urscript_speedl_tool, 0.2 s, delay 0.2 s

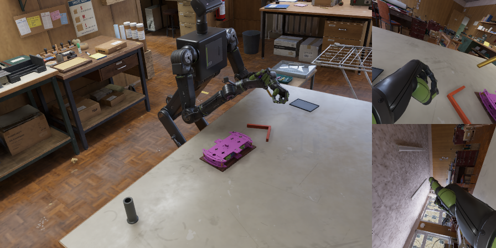R 336 603 1469, 66 -64 38, 57 11 -81, 0, tips 66 95 80, 22 41 73, 5 40 73, -12 38 72, -28 41 73. L 440 894 1610, -40 52 -75, -86 7 50, 0, tips 18 -41 105, 19 -53 107, 7 -45 63, -10 -43 56, -22 -42 51. Base. Camera 1759, -5 52 85, 100 9 0

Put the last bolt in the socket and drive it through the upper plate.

speedl(in_tool([0.000, 0.000, 0.000, 0.00, 0.00, 0.00]), a=5) # right
rq_move(255) # right
set_thumb([0.000, 0.000, 0.000]) # right
set_index([0.000, 0.000, 0.000]) # right
set_middle([0.000, 0.000, 0.000]) # right
set_ring([0.000, 0.000, 0.000]) # right
set_little([0.000, 0.000, 0.000]) # right
speedl(in_tool([0.012, 0.002, 0.016, -0.01, 0.04, 0.06]), a=5) # left
rq_move(255) # left
set_thumb([0.000, 0.000, 0.000]) # left
set_index([0.000, 0.000, 0.000]) # left
set_middle([0.000, 0.000, 0.000]) # left
set_ring([0.000, 0.000, 0.000]) # left
set_little([0.000, 0.000, 0.000]) # left
set_base([0.000, 0.000, 0.00])
